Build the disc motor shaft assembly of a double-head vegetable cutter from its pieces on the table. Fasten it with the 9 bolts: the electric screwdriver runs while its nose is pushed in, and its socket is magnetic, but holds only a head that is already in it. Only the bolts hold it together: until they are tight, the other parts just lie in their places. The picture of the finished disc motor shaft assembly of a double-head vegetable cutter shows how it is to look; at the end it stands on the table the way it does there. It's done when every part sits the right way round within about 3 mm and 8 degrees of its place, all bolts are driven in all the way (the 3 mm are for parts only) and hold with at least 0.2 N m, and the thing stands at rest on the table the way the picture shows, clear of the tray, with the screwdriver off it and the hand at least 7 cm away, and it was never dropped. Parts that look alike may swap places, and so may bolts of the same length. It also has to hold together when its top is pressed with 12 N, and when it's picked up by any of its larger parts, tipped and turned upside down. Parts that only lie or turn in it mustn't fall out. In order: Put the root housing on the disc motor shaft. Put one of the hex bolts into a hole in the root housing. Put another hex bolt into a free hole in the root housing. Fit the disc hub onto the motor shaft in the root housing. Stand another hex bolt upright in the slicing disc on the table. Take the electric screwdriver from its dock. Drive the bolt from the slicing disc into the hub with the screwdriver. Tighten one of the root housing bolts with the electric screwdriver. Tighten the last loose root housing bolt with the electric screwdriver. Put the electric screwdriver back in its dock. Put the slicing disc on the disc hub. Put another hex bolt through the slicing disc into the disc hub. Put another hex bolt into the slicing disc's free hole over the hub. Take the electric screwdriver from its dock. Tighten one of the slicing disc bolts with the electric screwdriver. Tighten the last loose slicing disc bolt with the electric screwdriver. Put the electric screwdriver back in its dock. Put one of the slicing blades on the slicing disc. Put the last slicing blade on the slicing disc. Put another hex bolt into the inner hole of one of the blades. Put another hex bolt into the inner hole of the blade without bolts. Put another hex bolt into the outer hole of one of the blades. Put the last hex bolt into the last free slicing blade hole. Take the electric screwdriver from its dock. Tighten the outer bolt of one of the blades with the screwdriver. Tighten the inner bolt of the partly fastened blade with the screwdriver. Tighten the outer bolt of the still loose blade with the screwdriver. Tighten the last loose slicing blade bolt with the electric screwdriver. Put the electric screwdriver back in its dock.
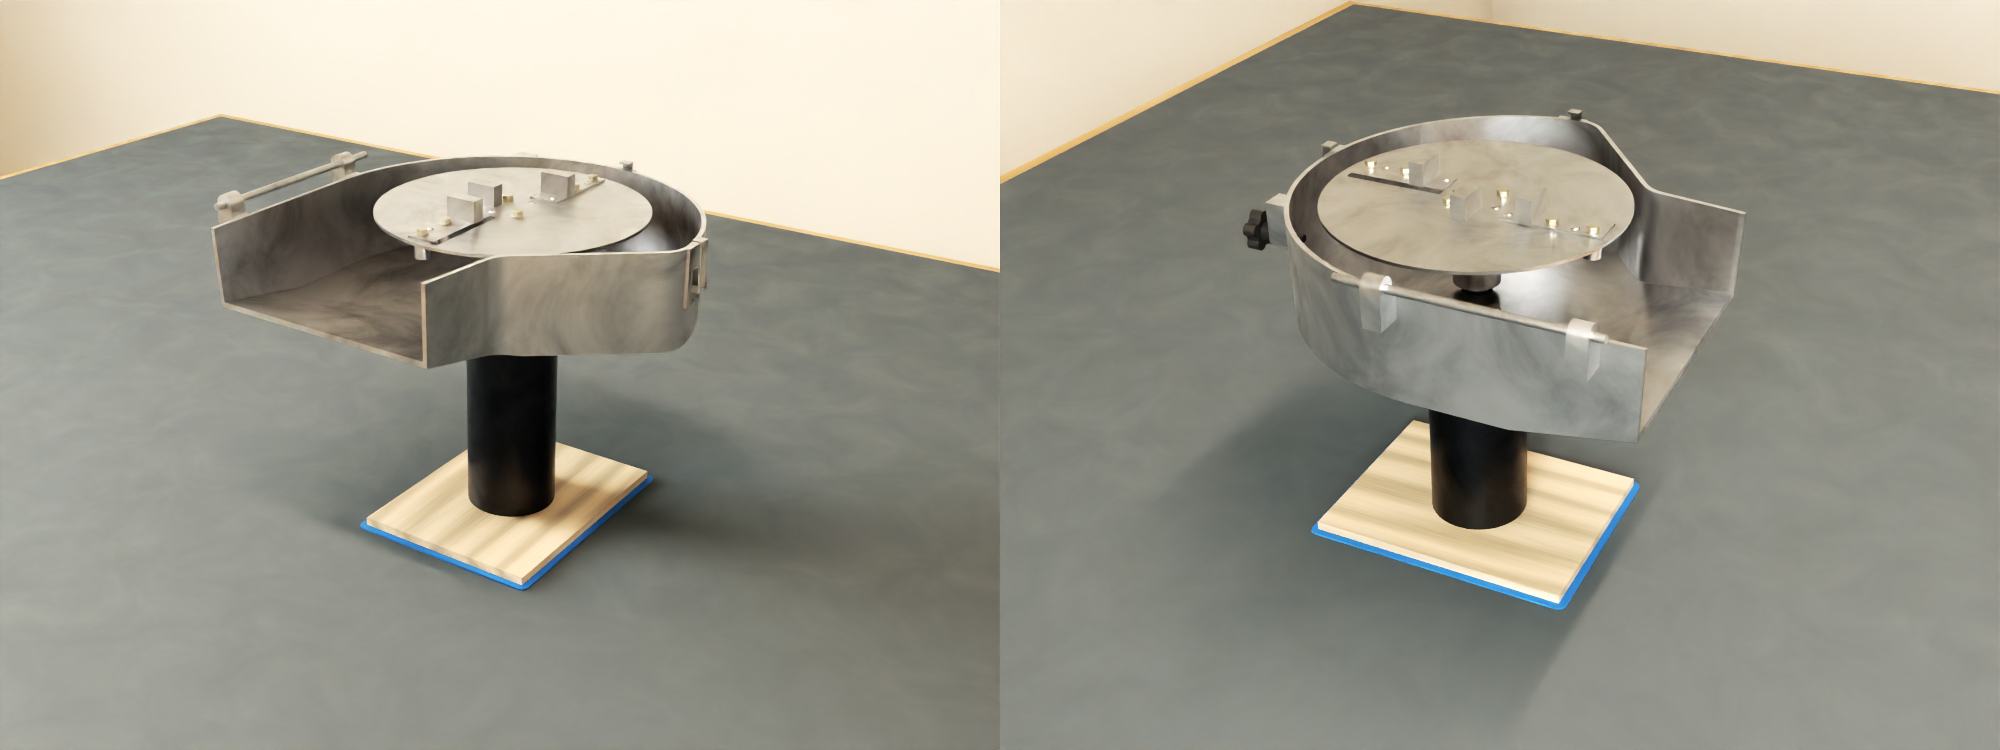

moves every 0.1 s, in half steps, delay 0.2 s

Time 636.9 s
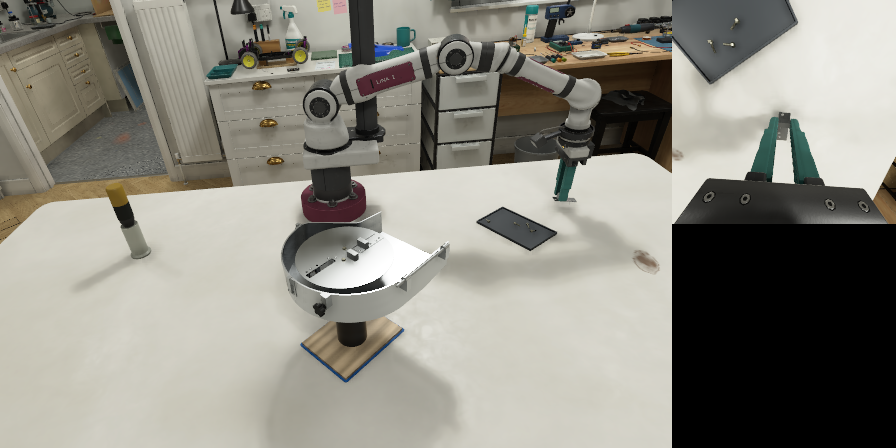C534 R618648478503600507508493599017

R425458428502540516500
R424456432500540514500
R424454432497540512500
R424454432497540510500
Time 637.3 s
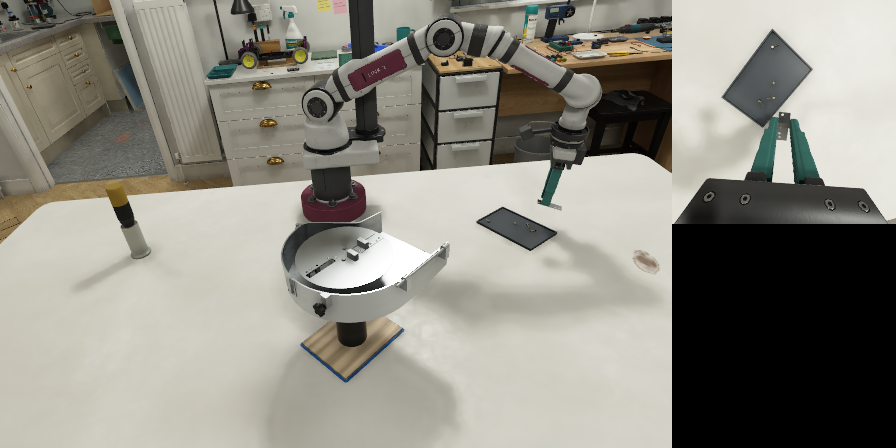C534 R604640465496600509535493593017

R422456435497540508500
R420456435497540508500
R418454435495540509500
R416454437495540507500
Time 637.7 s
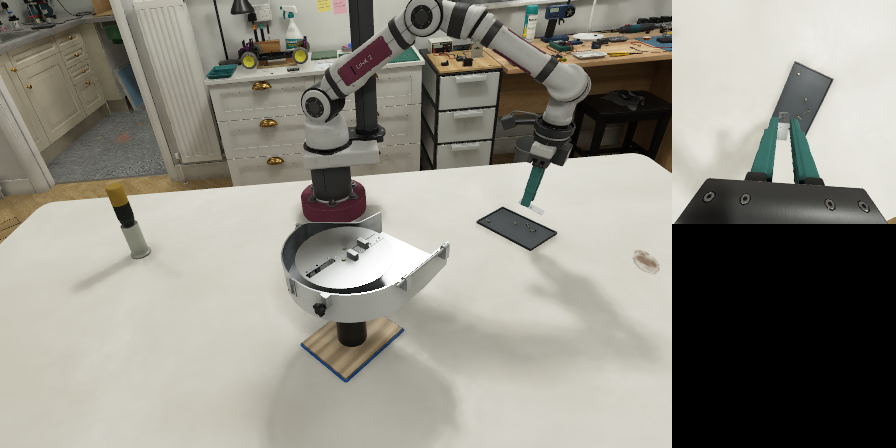C534 R585629449493599509565497576017

R416454437493538505500
R418456439492538503500
R418456439490540503500
R417454441488540501500
